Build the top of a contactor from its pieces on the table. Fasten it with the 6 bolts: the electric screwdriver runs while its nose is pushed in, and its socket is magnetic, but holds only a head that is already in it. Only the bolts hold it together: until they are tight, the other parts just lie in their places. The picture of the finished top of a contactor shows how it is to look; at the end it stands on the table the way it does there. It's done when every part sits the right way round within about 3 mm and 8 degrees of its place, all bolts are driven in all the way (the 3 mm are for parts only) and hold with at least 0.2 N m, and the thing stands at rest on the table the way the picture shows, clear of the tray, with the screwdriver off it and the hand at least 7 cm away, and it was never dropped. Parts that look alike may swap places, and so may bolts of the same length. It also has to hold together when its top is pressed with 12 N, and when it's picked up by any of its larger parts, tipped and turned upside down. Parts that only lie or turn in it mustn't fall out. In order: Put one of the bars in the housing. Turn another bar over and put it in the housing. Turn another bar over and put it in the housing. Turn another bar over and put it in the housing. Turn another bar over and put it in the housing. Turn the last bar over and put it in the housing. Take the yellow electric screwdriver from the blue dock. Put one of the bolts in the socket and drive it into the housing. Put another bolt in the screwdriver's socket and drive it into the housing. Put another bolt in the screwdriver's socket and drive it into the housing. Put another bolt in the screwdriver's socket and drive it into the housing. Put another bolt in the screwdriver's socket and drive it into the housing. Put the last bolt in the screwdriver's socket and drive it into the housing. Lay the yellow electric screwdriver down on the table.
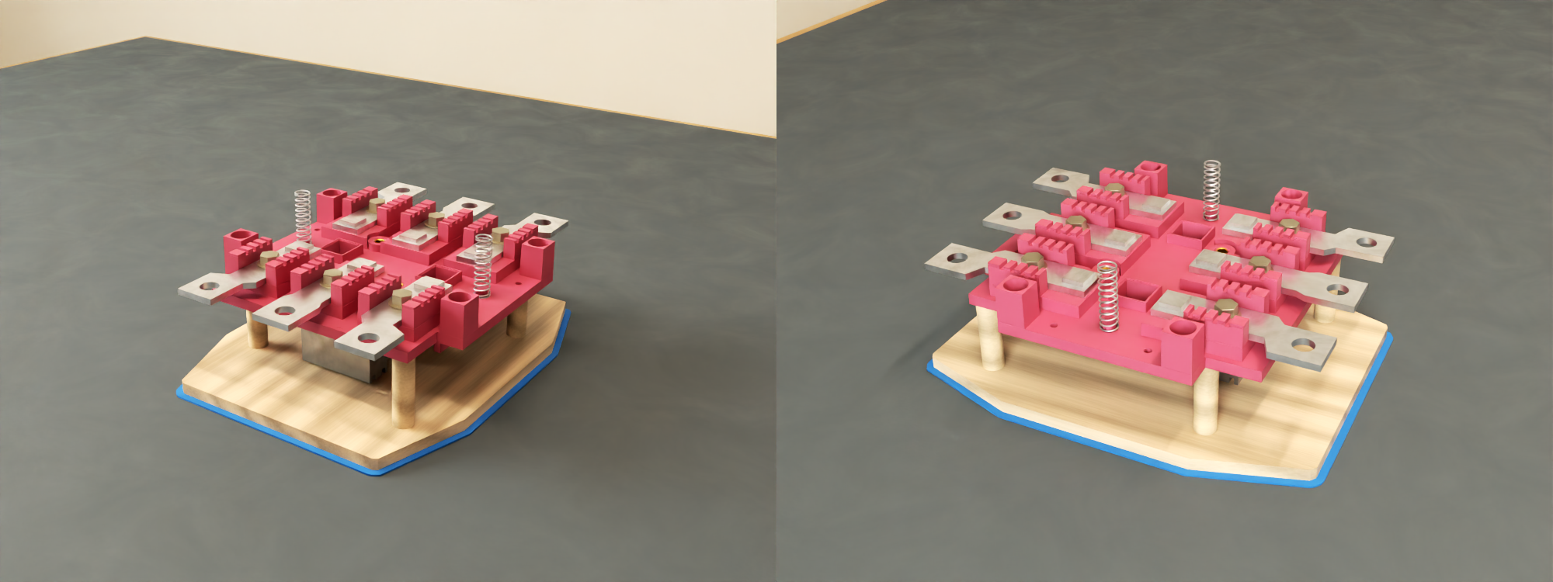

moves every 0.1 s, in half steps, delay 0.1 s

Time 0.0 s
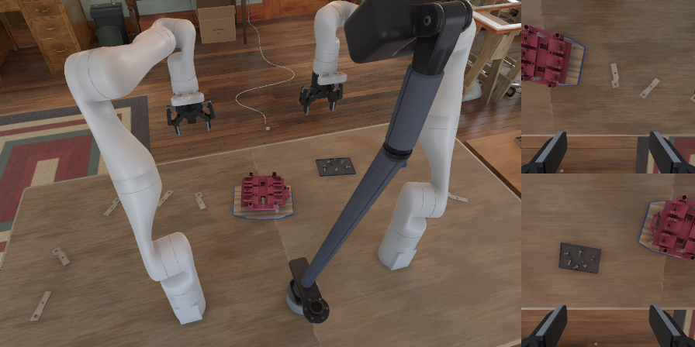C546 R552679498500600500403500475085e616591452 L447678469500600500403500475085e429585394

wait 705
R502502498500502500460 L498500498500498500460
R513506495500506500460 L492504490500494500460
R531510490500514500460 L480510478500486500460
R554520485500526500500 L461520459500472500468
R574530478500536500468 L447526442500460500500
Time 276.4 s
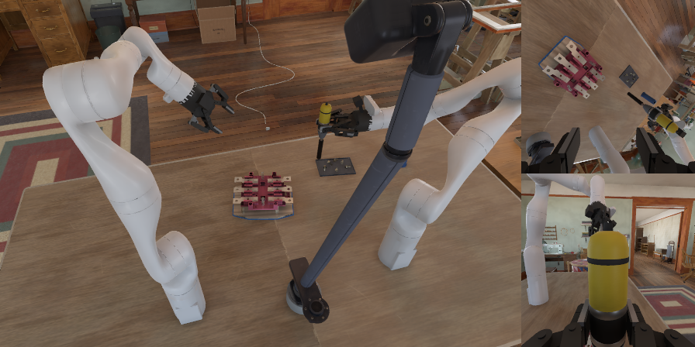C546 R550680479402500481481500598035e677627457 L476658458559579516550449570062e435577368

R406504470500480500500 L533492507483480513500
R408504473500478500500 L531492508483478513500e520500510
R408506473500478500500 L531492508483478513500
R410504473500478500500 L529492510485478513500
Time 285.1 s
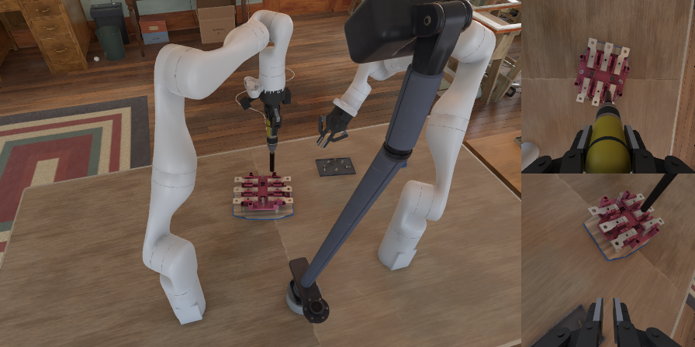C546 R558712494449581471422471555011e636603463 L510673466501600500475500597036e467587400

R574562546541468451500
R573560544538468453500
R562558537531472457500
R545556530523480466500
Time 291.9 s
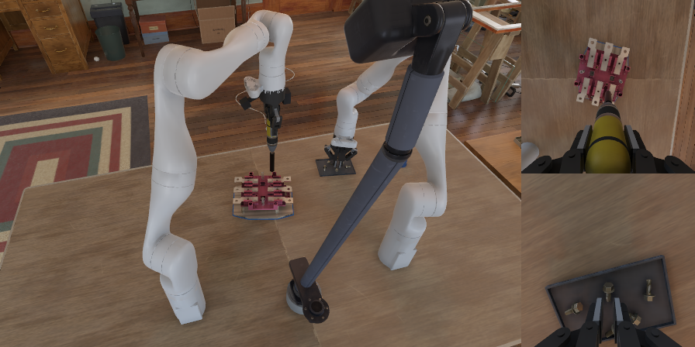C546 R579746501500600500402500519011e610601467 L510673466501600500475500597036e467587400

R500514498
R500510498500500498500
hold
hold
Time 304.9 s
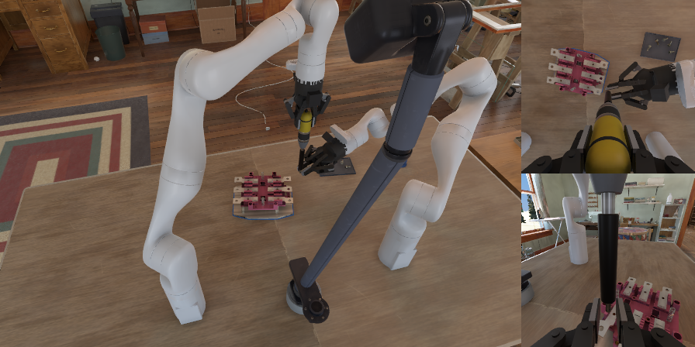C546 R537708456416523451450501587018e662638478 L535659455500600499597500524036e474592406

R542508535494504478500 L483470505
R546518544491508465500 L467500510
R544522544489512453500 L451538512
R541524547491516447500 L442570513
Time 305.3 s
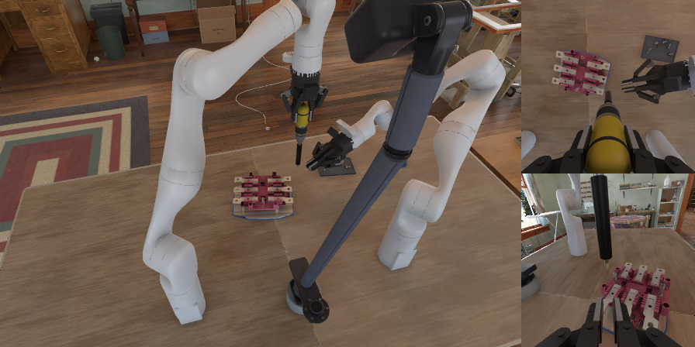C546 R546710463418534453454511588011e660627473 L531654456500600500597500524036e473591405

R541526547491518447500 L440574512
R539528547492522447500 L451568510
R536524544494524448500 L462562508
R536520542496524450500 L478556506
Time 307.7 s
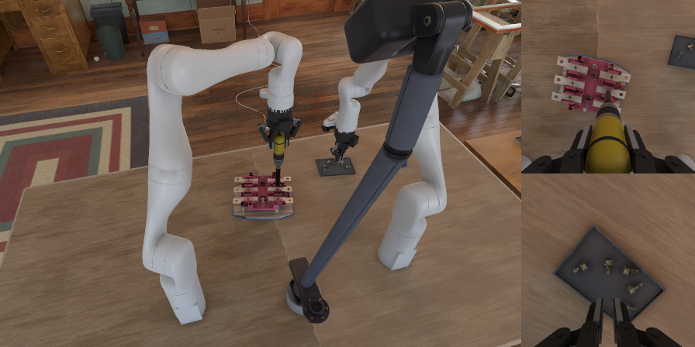C546 R580737501499600500569500572011e594594456 L517684459500600500597500524036e462588404

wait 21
R500502502
R494508507 L500500500
R487518512 L500502500
R480528516
R482534519500500498500 L498502500
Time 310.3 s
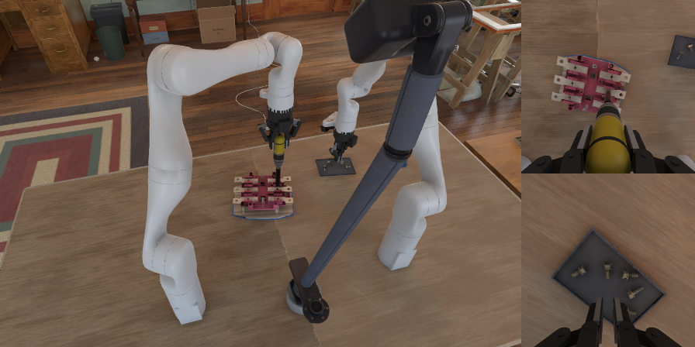C546 R578739502499600500569500572011e593596458 L517684459500600500597500524036e462588404

R487530514
R493526507 L498502500
R495522503 L500502500
R498518502 L500504498
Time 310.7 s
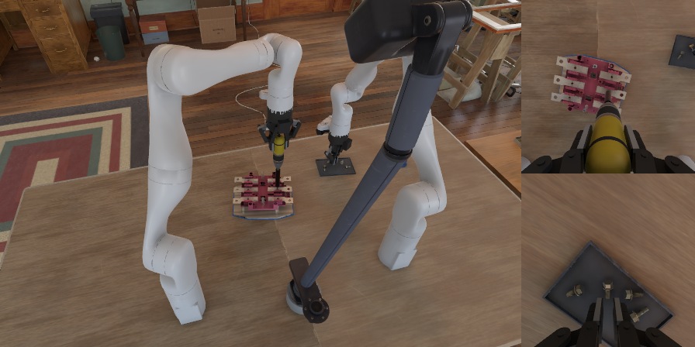C546 R576745505500600500569500572011e589600463 L516685459500600500597500524036e462588404

R498512502 L500506498
R498510502 L500506498
hold
R498502502 L500500500
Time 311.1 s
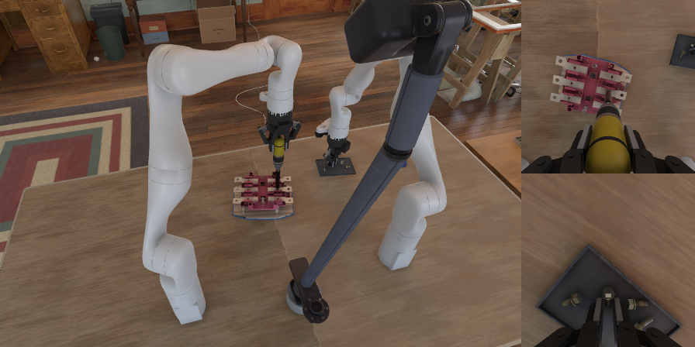C546 R575748505500600500569500572011e588602465 L516686459500600500597500524036e462588404

R500500500500500500489
R500500500
hold
hold
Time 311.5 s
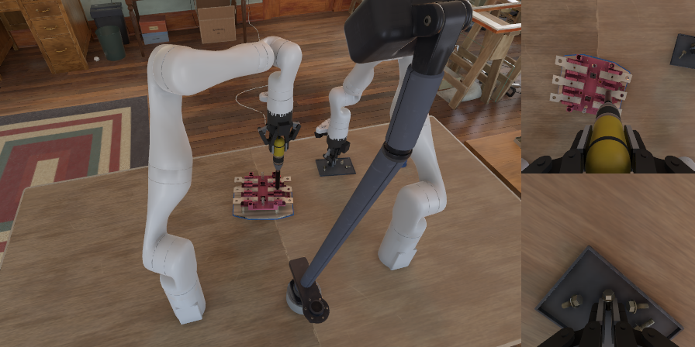C546 R575749505500600500569500572005e588602465 L516687459500600500597500524036e462588405

hold
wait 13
L500504500
L500510500
L498514500
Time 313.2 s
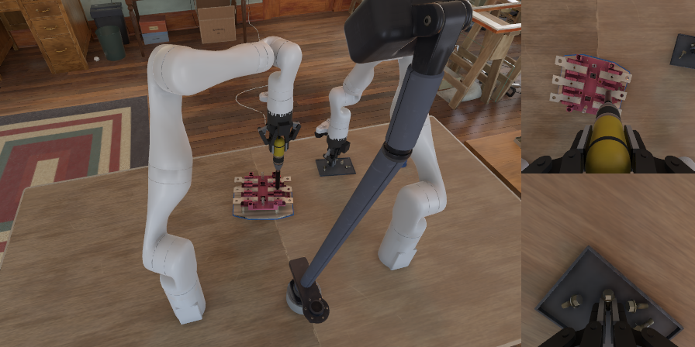C546 R575748506500600500569500572005e588602465 L516687459500600500597500524036e462588405

L498514500
L498516500
L500514500
L500516498
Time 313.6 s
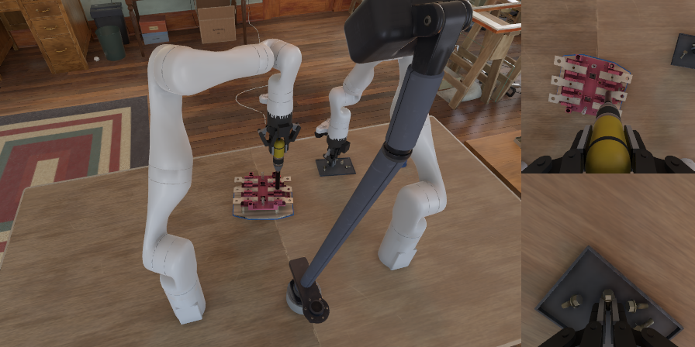C546 R575748506500600500569500572005e588602465 L516689459500600500597500524036e462588405

L500516498
L498516500
L498518500
hold
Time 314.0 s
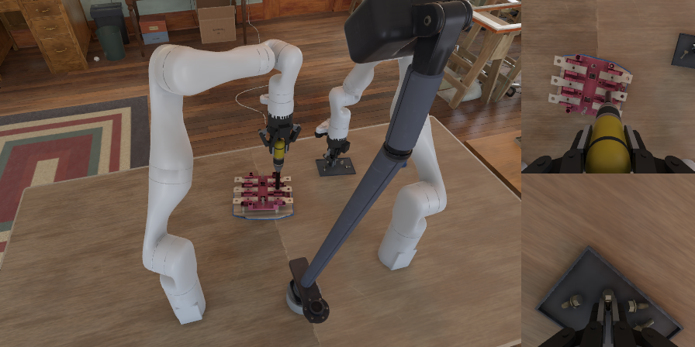C546 R575748506500600500569500572005e588602465 L517689459500600500597500524036e463589405

L498518498
L498518498
L498520500
hold
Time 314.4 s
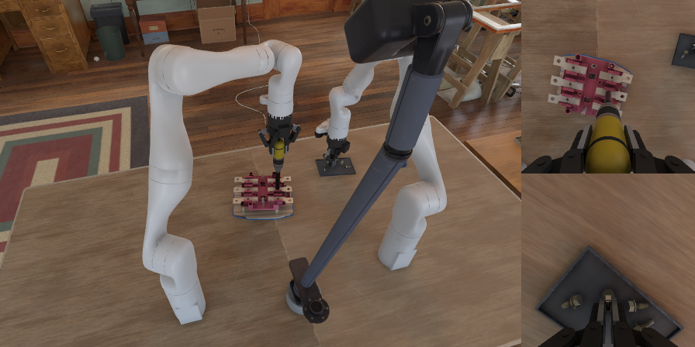C546 R575748506500600500569500572005e588602465 L517689459500600500597500524036e462589405

hold
L498518498
L498518498
L498518498
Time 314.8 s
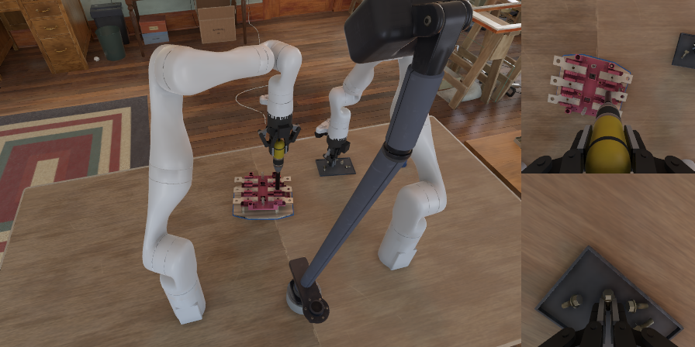C546 R575748506500600500569500572005e588602465 L517690459500600500597500524036e462589405

hold
L498518500
L498518500
L498520500
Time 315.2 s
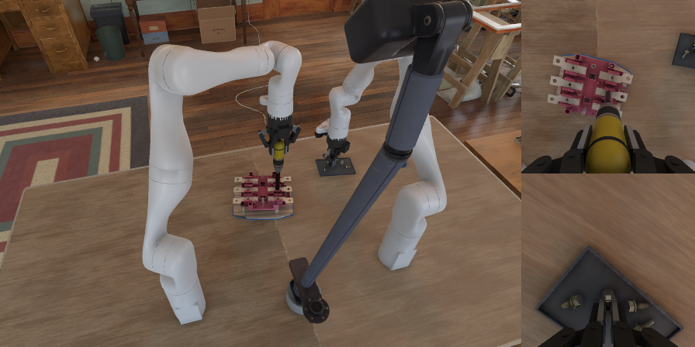C546 R575748506500600500569500572005e588602465 L517690459500600500597500524036e462589405

hold
hold
L498518498
L498518498
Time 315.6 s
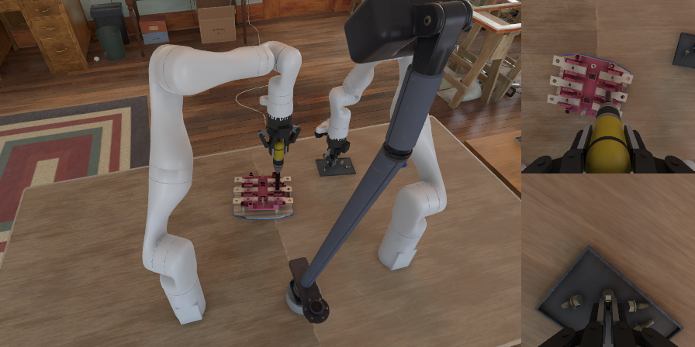C546 R575748506500600500569500572005e588602465 L517690459500600500597500524036e463589406

L498518498
hold
hold
hold
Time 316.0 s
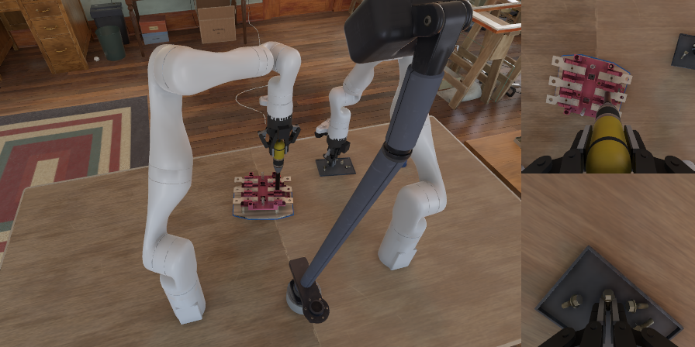C546 R575748506500600500569500572005e588602465 L517690459501600500597499524036e462589405

L498518498498500502500
hold
Le534496483
hold
hold
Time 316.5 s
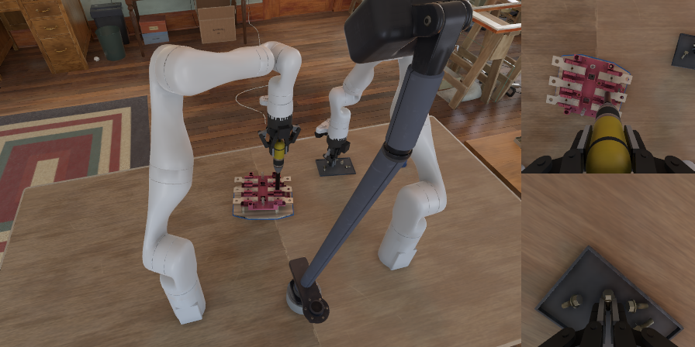C546 R575748506500600500569500572005e588602465 L517690459501600500597500524036e464588404

hold
hold
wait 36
R498488500
R498476500500498502500
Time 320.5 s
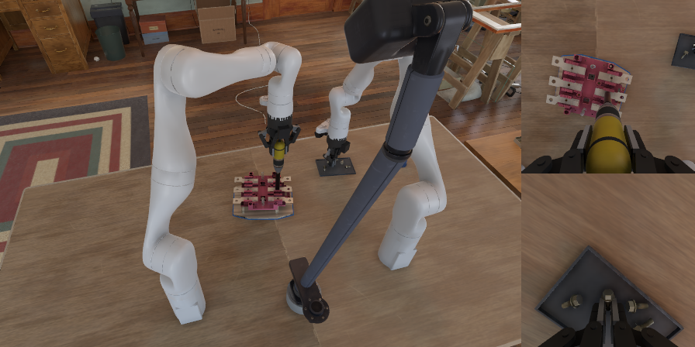C546 R575748506500600500569500572005e588602465 L517690459500600500597500524036e466588402

R491462492496492507500
R488458479491484514500
R477458471489476522500
R477468465488472528500
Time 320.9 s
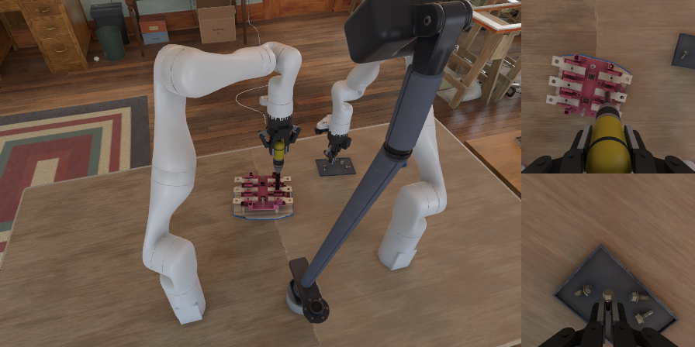C546 R573742504495600498565505576005e594598462 L517690459500600500597500524036e466588402

R473476462487472532500
R473478462489470534500
R470478459490468537500
R470478457490468539500
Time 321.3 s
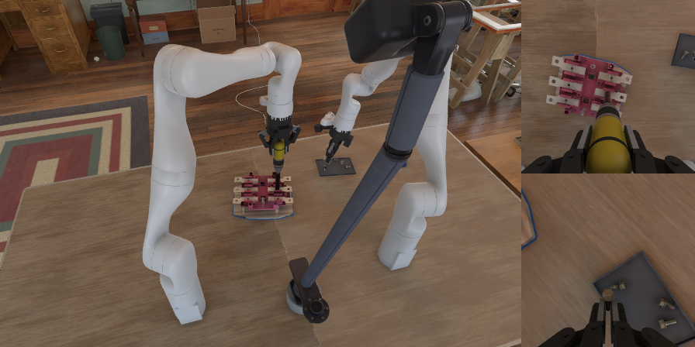C546 R568736497479597489548520585005e609597462 L517690459501600500597499524036e466588402

R468476455492468539500e580524517
R468476455493470542500 L498516498
R465474452497470546500 L497502495
R465474454498470549500 L499484496
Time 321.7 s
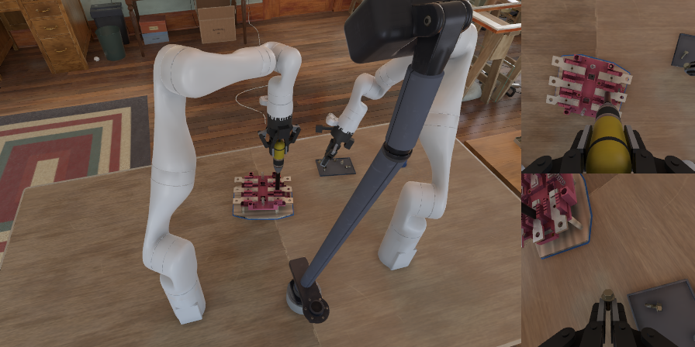C546 R561731487456587476516534593005e626601465 L517690459501600500597499524036e466588402

R465472452500470551500 L507448493
R465472452501470553500 L518416491
R464472448505472556500 L539392490
R462470447506474558500 L549400490
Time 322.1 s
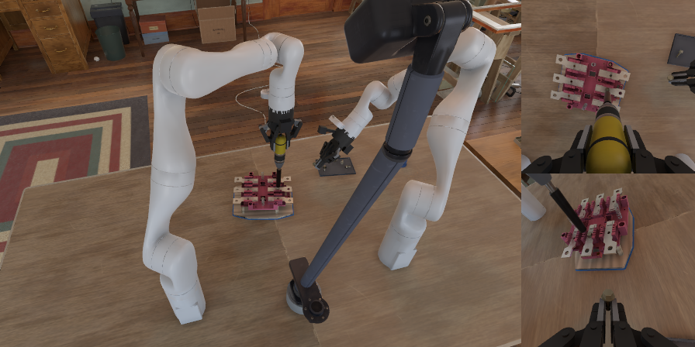C546 R554725477436568464484533593005e645613470 L518681458500600500597500524036e466587400

R462466445510476561500 L558404487
R460466445512478562500 L555406489
R460470447509484555500e564622525 L551428490
R459476453507490544500 L542462492
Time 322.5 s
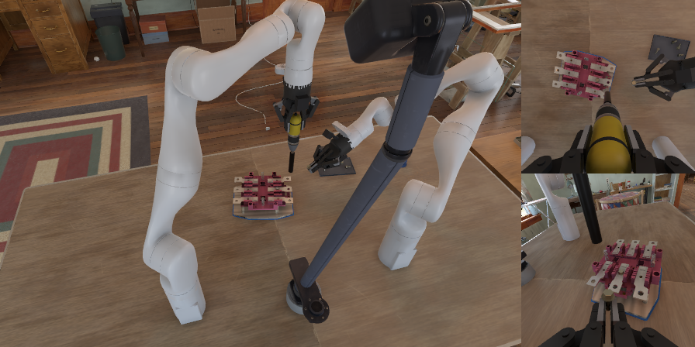C546 R546718466420540455457514589005e664635475 L529660456500600499597500524036e473589401

R463486464505496527500 L526498495
R468492475 L510518500
R482498488 L502518502
L500506500
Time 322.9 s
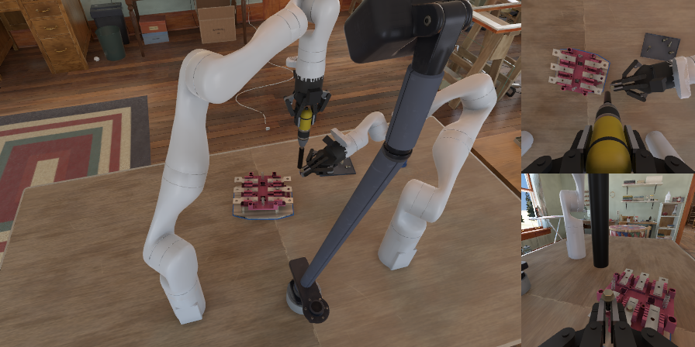C546 R538715458415524452451500587005e669651480 L535658455500600499597501524036e478591403

R500500500500500500500
hold
hold
hold
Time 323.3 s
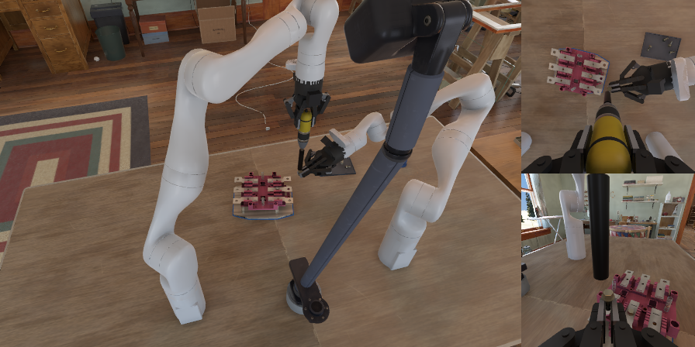C546 R537714458415524452451500587005e668651480 L535659455500600499597500524036e477591403

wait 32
R500500498
R499498496
R497496493
R496494491
R498494491
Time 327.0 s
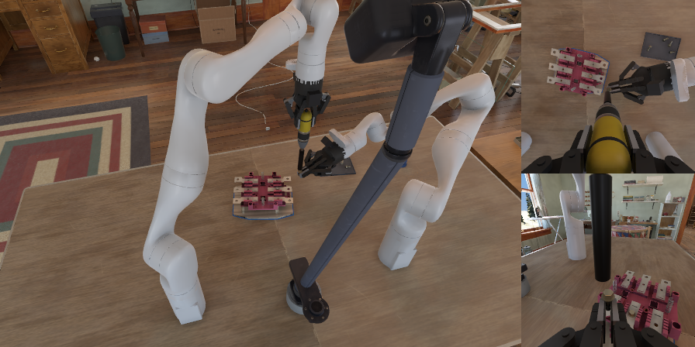C546 R537714457415524452451500587005e668651480 L535659455500600499597500524036e477591403

R498494491
R499492496
R498488498
R500486500
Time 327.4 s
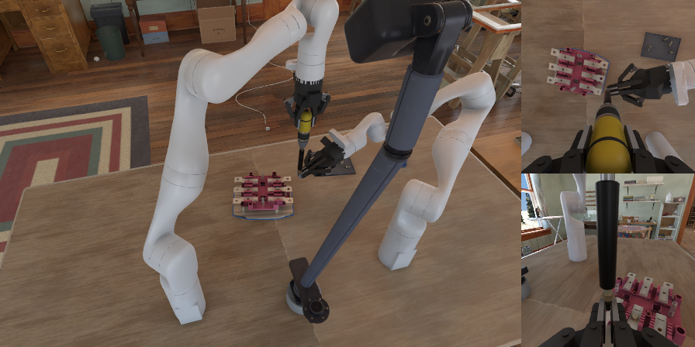C546 R536713455415524452451500587005e668650480 L535659455500600499597500524036e477591403

R500488498
R500492498
R500494500
R500494500
